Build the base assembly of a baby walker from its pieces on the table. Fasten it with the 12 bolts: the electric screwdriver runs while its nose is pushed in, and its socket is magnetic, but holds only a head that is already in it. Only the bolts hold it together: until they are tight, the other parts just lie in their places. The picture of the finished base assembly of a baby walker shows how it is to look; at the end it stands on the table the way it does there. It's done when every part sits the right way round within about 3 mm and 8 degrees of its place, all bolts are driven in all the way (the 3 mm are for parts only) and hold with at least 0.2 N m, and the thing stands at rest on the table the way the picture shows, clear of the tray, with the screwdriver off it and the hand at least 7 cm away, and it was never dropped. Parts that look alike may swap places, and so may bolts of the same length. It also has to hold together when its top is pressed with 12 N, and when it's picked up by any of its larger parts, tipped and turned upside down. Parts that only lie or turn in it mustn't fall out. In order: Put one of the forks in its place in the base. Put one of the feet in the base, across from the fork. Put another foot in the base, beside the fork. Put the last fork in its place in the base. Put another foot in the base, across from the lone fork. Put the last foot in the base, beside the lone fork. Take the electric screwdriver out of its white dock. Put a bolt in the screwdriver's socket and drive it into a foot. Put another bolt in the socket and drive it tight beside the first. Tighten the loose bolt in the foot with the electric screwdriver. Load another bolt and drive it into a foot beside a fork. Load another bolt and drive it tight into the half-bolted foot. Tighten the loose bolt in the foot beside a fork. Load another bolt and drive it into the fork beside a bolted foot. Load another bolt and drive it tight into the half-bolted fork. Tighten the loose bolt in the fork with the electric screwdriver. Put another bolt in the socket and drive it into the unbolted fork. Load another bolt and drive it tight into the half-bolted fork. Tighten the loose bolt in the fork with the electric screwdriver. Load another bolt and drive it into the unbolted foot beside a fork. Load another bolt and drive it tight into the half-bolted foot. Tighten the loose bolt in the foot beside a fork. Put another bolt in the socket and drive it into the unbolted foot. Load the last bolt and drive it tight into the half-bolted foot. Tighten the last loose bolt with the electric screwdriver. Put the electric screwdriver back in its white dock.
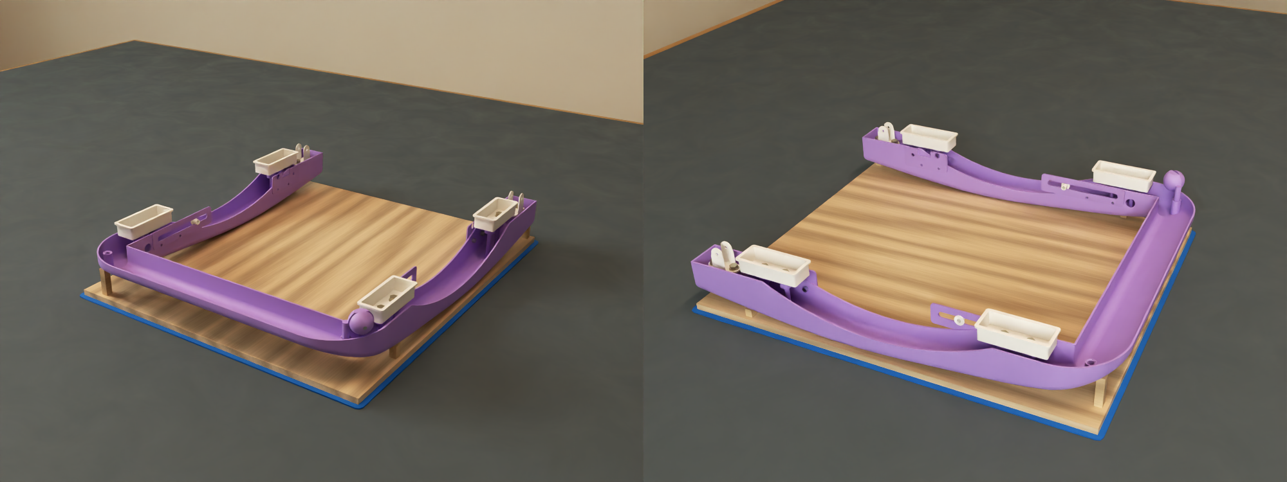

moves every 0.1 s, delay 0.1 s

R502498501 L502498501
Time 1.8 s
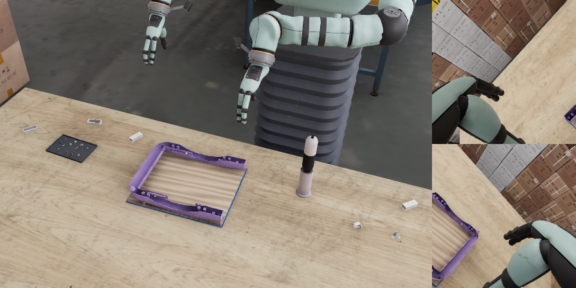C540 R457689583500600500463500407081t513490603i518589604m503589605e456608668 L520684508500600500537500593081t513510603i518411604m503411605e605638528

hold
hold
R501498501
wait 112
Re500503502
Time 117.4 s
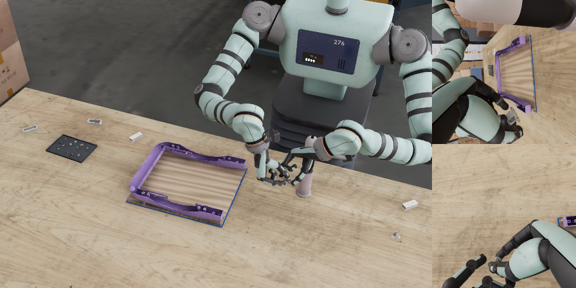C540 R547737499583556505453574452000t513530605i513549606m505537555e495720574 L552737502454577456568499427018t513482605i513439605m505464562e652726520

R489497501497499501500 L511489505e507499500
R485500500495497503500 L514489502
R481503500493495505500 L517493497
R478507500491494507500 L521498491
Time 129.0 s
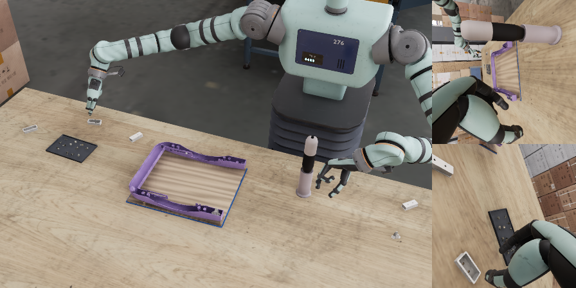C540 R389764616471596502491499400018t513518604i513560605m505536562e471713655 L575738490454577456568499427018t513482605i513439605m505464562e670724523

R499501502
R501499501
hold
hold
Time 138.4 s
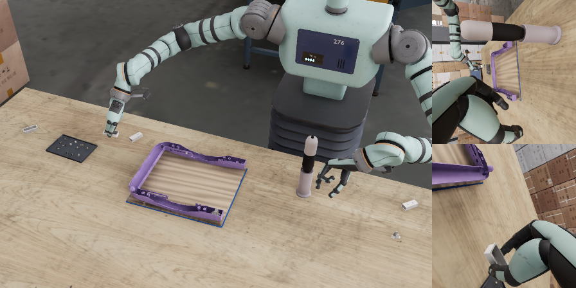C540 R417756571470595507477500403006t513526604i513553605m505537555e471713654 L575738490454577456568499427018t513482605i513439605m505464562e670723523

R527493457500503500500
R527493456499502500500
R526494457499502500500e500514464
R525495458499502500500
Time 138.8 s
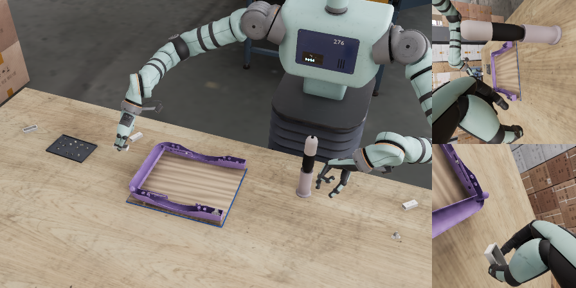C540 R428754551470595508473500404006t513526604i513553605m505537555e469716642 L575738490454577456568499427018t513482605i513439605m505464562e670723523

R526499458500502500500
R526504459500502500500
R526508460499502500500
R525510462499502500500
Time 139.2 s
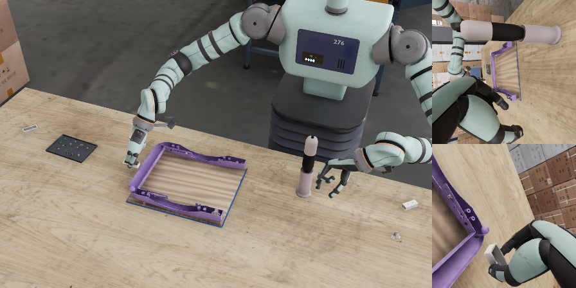C540 R439756532470595509470500405006t513527604i513553605m505537555e471722625 L575738490454577456568499427018t513482605i513439605m505464562e670723523

R523510466499502500500
R519510473500502500500
R513510482
R508508490
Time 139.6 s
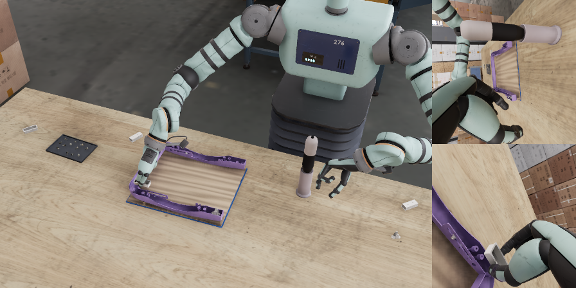C540 R448761518471595510466500406006t513527604i513553605m505537555e476726610 L575738490454577456568499427018t513482605i513439605m505464562e670723523

R504505496
R501502500
hold
R500499501
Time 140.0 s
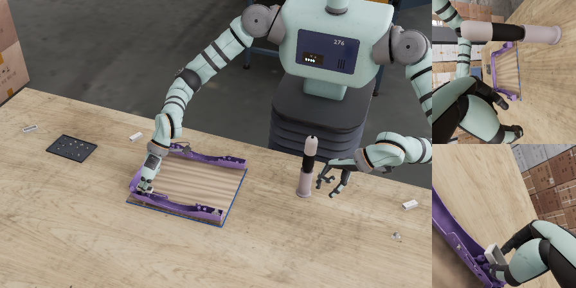C540 R449764516471595510467500406006t513527604i513553605m505537555e478728607 L575738490454577456568499427018t513482605i513439605m505464562e670723523

hold
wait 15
R501499501499500501500
R501500501
R501502502498501502500
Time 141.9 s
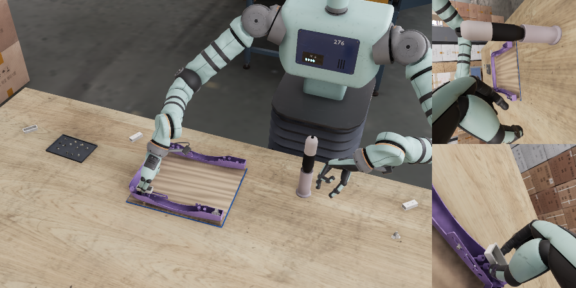C540 R449764516470595510467499406006t513527604i513553605m505537555e478728607 L575738490454577456568499427018t513482605i513439605m505464562e670723523

R501505502497501504500
R502505502497501504500
R502504501498500503500
R501503501
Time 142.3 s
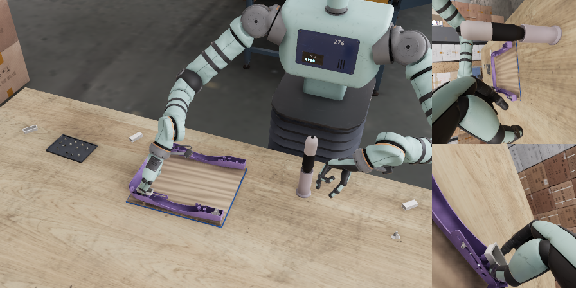C540 R449766517466594507465494406006t513527604i513553605m505537555e479730609 L575738490454577456568499427018t513482605i513439605m505464562e670723523

R501502501
hold
R501500500
Rt502504500
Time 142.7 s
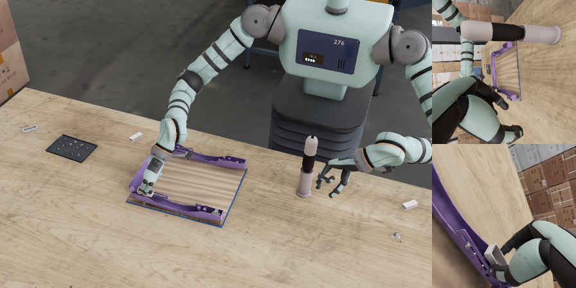C540 R449768517465593506466493406006t512527604i513553605m505537555e479731610 L575738490454577456568499427018t513482605i513439605m505464562e670723523

hold
hold
hold
hold
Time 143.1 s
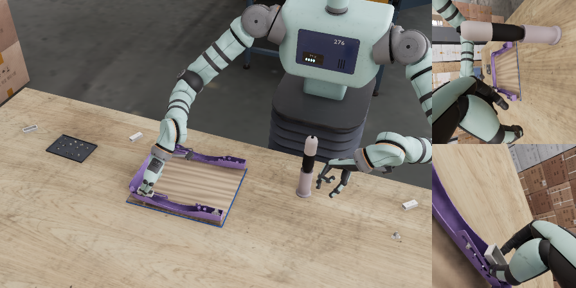C540 R449768516465593506466493406006t512526604i513553605m505537555e479731609 L575738490454577456568499427018t513482605i513439605m505464562e670723523

hold
hold
hold
hold
hold
Rt503505499
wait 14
Rt503505499
hold
hold
hold
hold
hold
Rt504505499
hold
hold
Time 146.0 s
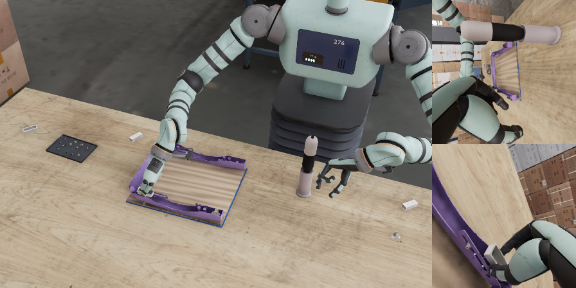C540 R449768516465593506466493406006t512526604i513553605m505537555e479730609 L575738490454577456568499427018t513482605i513439605m505464562e670723523

hold
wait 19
Ri500496499
Rt501502500i500498500
Rt500499500i500501500
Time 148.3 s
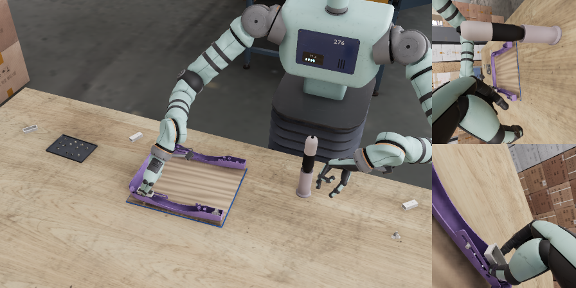C540 R449768516465593506466493406006t512527604i513553605m505537555e479730609 L575738490454577456568499427018t513482605i513439605m505464562e670723523

hold
Rt500498500i500501500
Rt501497500i500502500
Rt501495500i500504500
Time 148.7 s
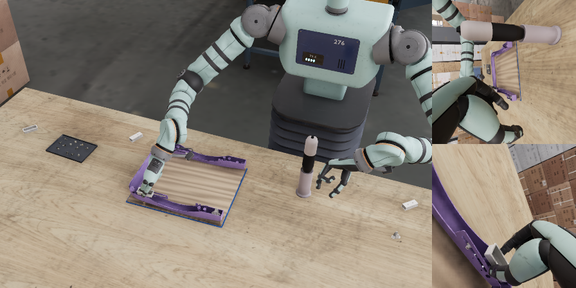C540 R449768516465593506466493406008t511526604i513555605m505537555e479731609 L575738490454577456568499427018t513482605i513439605m505464562e670723523

Rt501489500i500507500m500500502
Rt502488500i500505500m500500505
Rt502489500m500499506
Rt501497500 Lt500501500i500499500
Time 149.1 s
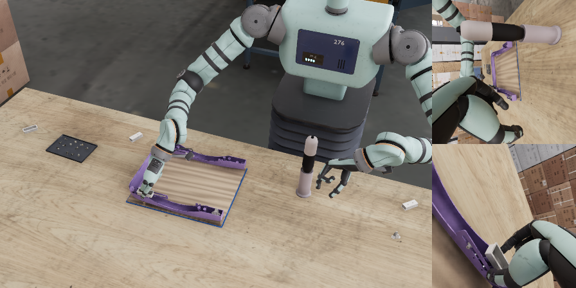C540 R449768516465594506466493406019t512518604i513561605m505537557e479731609 L575738490454577456568499427018t513482605i513439605m505464562e670723523

R500497501t500502500m500500503 L503499501500499500500t500507500i500493500
R500496501 L505501502500497500500t500513500i500488500
R501493501 L510503505501495500500t500515500i500486500
R502490501i500499500 L516505507503493500500e513506511
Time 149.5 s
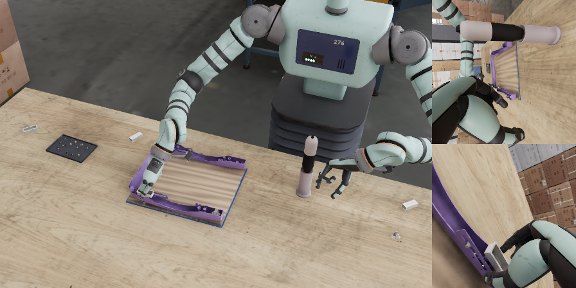C540 R449767517465594506466493406021t513516604i513562605m505537562e479730609 L576739490455577455570499429030t513490605i513430605m505464562e673724524

R503486501499500500500t500502500i500498500 L522507507504490499500
R506484501498499499500t500505500i501494499m500500498 L527509509504488499500
R513483501496498498500t500506500i501494499m500500497 L528510510504487499500
R520483502494496497500t499500500i499501500m499500500 L527511510504486499500
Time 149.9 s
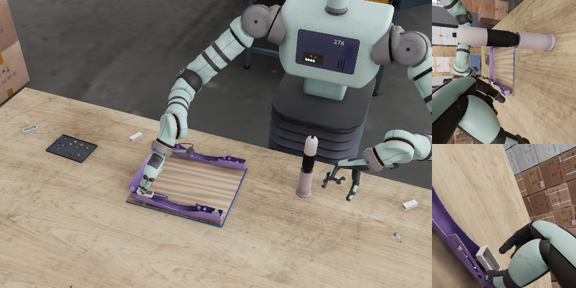C540 R450763516466594504467492406017t513518604i513559605m505537562e479730610 L585742493462580453579502439042t513498605i513424605m505464562e680726530

R529483502491494495500m500500502 L527511510504486499500
R537484503489492493500i499504501m500500502 L527511510505487499500e520504524
R541484503487491492500 L528511510505487499500
R541484503486491492500 L529512510505486499500
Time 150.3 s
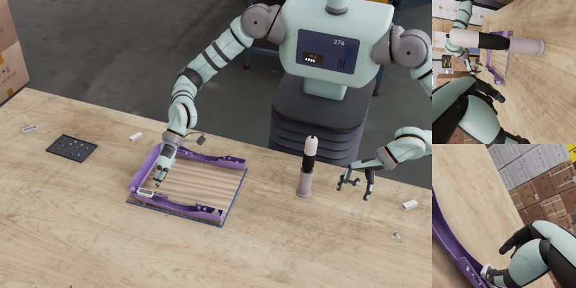C540 R465755517474596486475480405018t512519604i513561605m505537562e480733618 L599748498475584452591504460042t513498605i513423605m505464562e693727543

R541485502486491492500 L529512509504486499500
R542485501486491492500 L528511508504487499500
R543485502487491492500 L529511509505487499500
R543485502487491492500 L529511509505487499500e514500528
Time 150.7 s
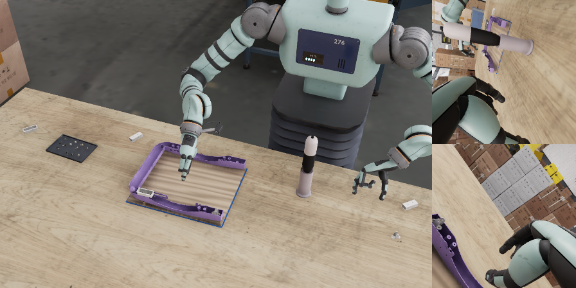C540 R482749517486593467484465408018t512518604i513561606m505537562e483737623 L610753501484587453597505477042t513498605i513423605m505464562e700727552

R543484503486490492500 L529511509504486498500
R542484503486490492500 L528510509504486498500
R541484503486491492500 L527510510505487499500
R541484502486491492500 L527510510505487499500
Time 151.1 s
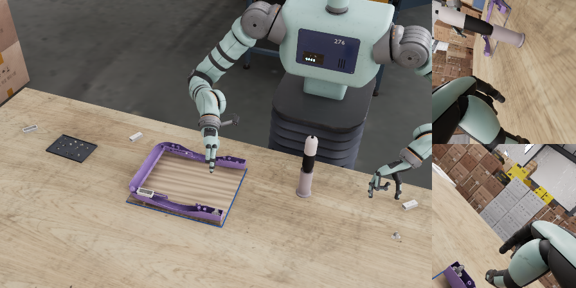C540 R501742517503585448491448415018t512518604i513561606m505537562e488742628 L623758505495590457600505498042t513498605i513423605m505464562e706726565

R542485502486491492500 L528510509504486499500
R541485502486491492500 L528510509504486499500e505501529
R540486503487490493500 L527510510504487498500
R540486502487490493500 L526511510504487498500
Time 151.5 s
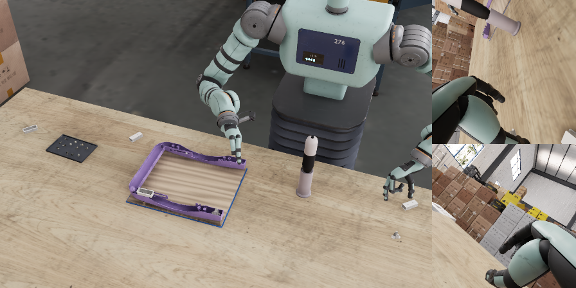C540 R520736517520571433495432427018t512518604i513561606m505537562e496747630 L636763509504593464598503519042t513498605i513423605m505464562e710725577

R536488501488492493500 L522510509504489499500
R531490501489493494500 L518509507503492499500
R523491501492495495500 L512506505501495499500
R514494501495496497500 L505504503500497499500
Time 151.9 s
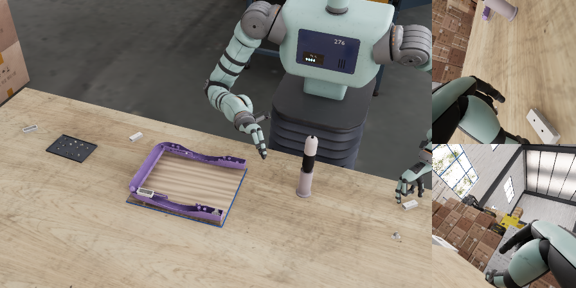C540 R537730517535555424496420440018t512518604i513561606m505537562e502751629 L646768512511595471594500535042t513498605i513423605m505464562e711724587

R506496501 L501501502
R501498501499499499500
R500498502 L500498501500500500500
hold
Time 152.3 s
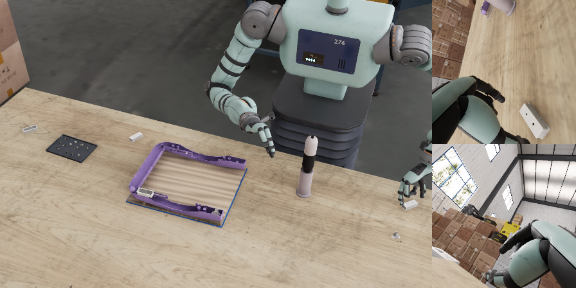C540 R541729517539551423496418443018t512518604i513561606m505537562e503751629 L647770513512595471593499537042t513498605i513423605m505464562e711724588

hold
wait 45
L500499502
L500500503
L501501503
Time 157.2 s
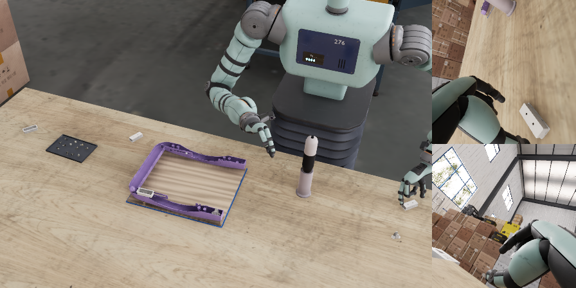C540 R541728517539551423496418443018t512518604i513561606m505537562e503751629 L648770513512595471593499537042t513498605i513423605m505464562e711724589

L502504504
L502507505500499500500
L501509505
L501510504e495506507
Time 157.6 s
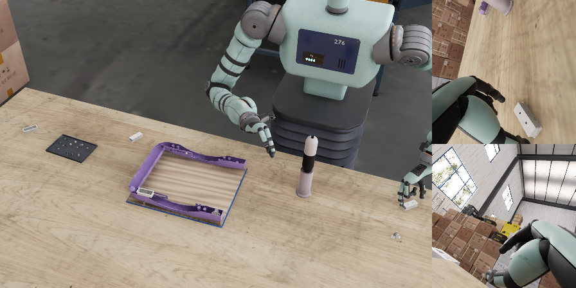C540 R541728517539551423496418443018t512518604i513561606m505537562e503751629 L648773514512595471593500538042t513498605i513423605m505464562e710725591

L501509503
L500507502
L500504501
L501501500
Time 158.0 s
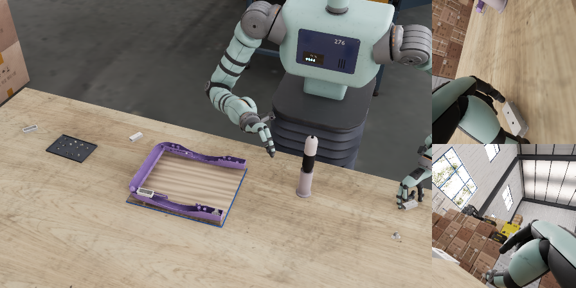C540 R541728517539551423496418443018t512518604i513561606m505537562e503751629 L649777515512595471592500538042t513498605i513423605m505464562e708727593

hold
L500499501
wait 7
Lt500499500
hold
Li501501501
hold
Li501501500
hold
hold
hold
Lt500501500
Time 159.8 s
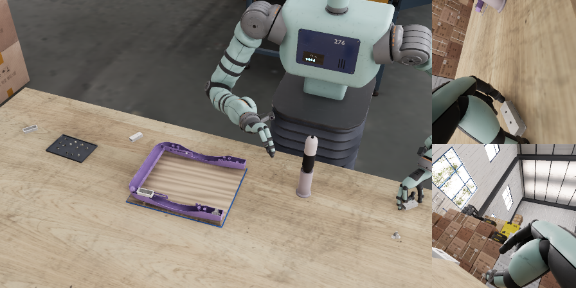C540 R541728517539551423496418443018t512518604i513561606m505537562e503751629 L649778515512595471592500538041t513498604i513424605m505464562e708727593

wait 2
Lt500498500i500504500
Lt500496500i500506500
R500499500
R501500498 Lt500496500i500506500
R503502495 Lt500496500i500506500
R505504492 Lt500496500
R507506489 L500498501t500496500i500506500
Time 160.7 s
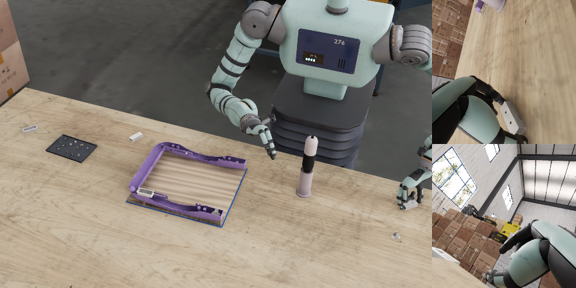C540 R542730514540551423496418443018t512518604i513561606m505537562e504752626 L649778515512595471592500538033t512493604i512431605m505464562e708727593

R506507488500500501500 L500496501t501496500
R505506490 L500492501t500496500i500505500
R504503495 L498486501501500501500t500499500i500501500
R501500499 L495480500502499501500t500495500i501505500m500500499
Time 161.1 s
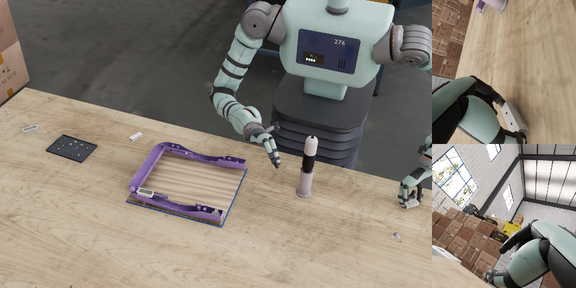C540 R544733510539551423496418443018t512518604i513561606m505537562e506752623 L649776515512595472592500538029t513491604i512434605m505464562e709726593

L490472498505498502500t500494500i501506500m501500497
R499498501 L485466497507497504500t500493500i501507500e506492475
L481461496510495506500m500500497
L478458496512494506500m500500497
